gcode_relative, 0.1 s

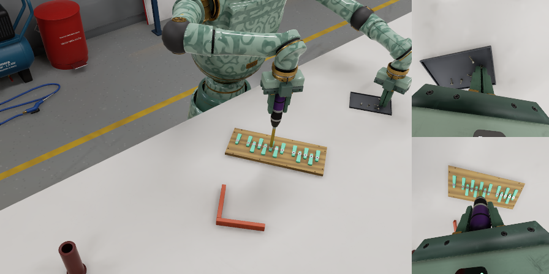R 534 -254 942, -2 1 -100, 49 87 -1, 33. L 612 242 776, 1 -7 -100, 98 18 -1, 2. Base. Camera 1151 -998 1704, -58 45 -68, 61 79 1

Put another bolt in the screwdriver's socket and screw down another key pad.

T1 G91 G1 X0.0 Y0.0 Z0.0 A0.0 B0.0 C0.0 S22.9
T2 G91 G1 X0.1 Y0.1 Z4.8 A0.0 B0.1 C0.3 S0.0
